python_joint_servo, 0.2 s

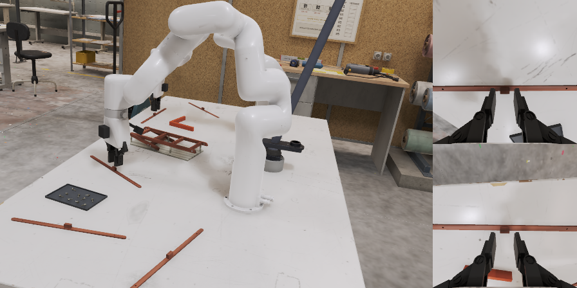R joints 31 43 -48 102 40 54 -31, 621 -420 54, 0 1 -100, -5 -100 -1, 30. L joints 47 20 -39 129 21 37 -130, 519 267 51, 0 0 -100, -84 54 0, 30. Camera -16 1429 593, 15 -93 -35, -97 -20 10
right.servo_j([0.549, 0.755, -0.844, 1.779, 0.692, 0.936, -0.546])
right.gripper.move(0.030)
left.servo_j([0.821, 0.352, -0.679, 2.256, 0.368, 0.641, -2.267])
left.gripper.move(0.030)

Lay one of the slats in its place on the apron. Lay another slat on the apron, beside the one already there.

right.servo_j([0.546, 0.763, -0.837, 1.779, 0.699, 0.930, -0.542])
left.gripper.move(0.031)
